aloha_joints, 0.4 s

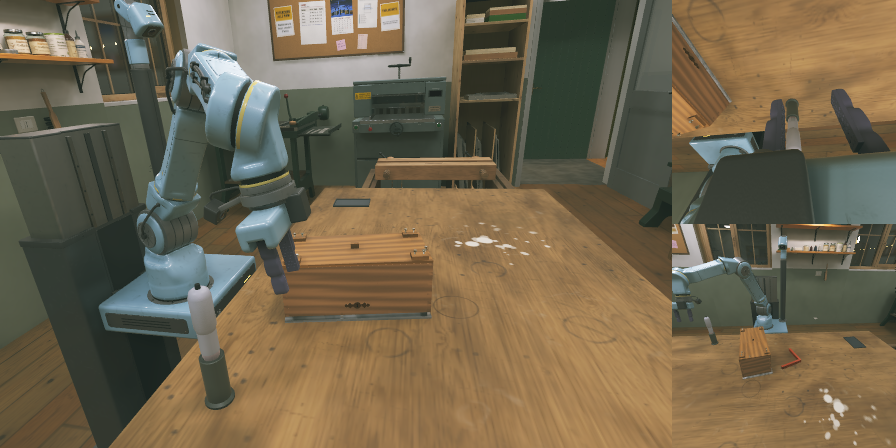R joints 20 31 -34 78 3 84 -85, 507 -357 257, 19 1 -98, 6 -100 0, 47. Torso joints 405. Base. Camera 664 -782 479, -20 91 -35, 98 20 -5
[0.356, 0.538, -0.591, 1.363, 0.052, 1.458, -1.488, 0.66, 0.405, 0.000, 0.000, 0.000]

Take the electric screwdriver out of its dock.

[0.338, 0.476, -0.612, 1.466, 0.011, 1.431, -1.478, 0.65, 0.405, 0.000, 0.000, 0.000]
